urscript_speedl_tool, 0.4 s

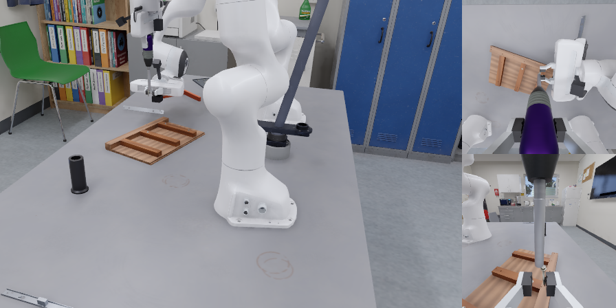R -270 489 1493, -19 -4 -98, -98 0 19, 16. L -273 309 1480, 2 100 -1, 19 1 98, 35. Camera 632, 2 44 90, 100 -5 0

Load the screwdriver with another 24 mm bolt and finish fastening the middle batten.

speedl(in_tool([-0.003, -0.003, -0.112, 0.01, -0.12, -0.19]), a=5) # right
rq_move(220) # right
speedl(in_tool([-0.008, -0.006, 0.005, 0.00, 0.00, 0.00]), a=5) # left
rq_move(254) # left
